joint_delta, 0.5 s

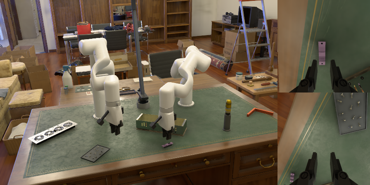R joints 2 12 2 115 -1 53 63, 568 -298 150, 0 0 -100, -86 -52 0, 26. L joints 3 48 41 85 -34 61 -23, 585 -9 78, 0 1 -100, -96 -27 0, 26. Camera 1867 -446 856, -91 20 -36, 24 97 -5

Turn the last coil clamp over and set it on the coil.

L501503496505496488504500
